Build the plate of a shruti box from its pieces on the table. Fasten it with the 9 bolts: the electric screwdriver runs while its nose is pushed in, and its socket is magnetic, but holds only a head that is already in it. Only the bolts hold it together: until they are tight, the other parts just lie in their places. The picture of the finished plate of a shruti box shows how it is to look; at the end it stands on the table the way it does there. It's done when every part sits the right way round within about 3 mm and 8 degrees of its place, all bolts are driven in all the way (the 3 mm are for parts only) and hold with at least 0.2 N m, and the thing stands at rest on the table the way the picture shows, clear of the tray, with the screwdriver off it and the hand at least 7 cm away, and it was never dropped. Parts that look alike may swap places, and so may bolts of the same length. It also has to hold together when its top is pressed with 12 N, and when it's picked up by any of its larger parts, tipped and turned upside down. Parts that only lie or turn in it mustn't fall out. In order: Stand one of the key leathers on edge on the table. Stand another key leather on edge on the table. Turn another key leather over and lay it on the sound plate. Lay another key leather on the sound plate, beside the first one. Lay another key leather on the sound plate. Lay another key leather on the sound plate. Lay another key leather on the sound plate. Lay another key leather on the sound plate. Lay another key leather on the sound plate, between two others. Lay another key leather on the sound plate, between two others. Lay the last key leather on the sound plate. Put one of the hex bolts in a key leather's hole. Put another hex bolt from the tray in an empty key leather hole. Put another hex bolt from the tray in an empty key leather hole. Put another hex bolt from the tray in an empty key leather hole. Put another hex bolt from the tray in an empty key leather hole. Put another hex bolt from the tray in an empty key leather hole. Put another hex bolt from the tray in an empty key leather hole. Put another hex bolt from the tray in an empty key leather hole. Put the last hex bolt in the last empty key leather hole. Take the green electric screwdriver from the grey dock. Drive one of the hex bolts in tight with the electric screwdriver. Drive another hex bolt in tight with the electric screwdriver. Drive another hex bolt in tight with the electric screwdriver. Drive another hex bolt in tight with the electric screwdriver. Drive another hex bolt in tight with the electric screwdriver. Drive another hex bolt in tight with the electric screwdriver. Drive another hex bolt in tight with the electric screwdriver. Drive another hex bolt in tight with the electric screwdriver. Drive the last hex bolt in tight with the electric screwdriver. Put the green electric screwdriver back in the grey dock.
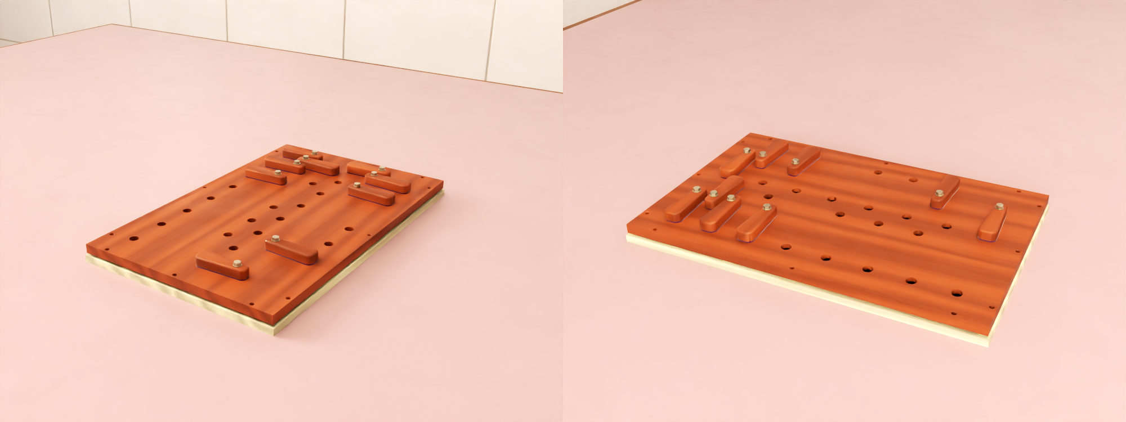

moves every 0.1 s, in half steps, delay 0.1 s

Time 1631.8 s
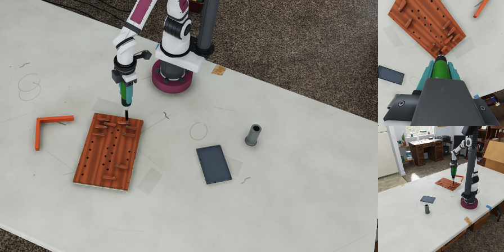C554 R473767468499600500446499584034

hold
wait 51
R502500502
R503506504
R505510503
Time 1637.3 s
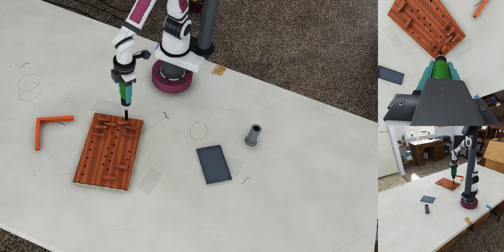C554 R473767468499600500446499584034

R505510503
R505508503
R502508502
R500506500
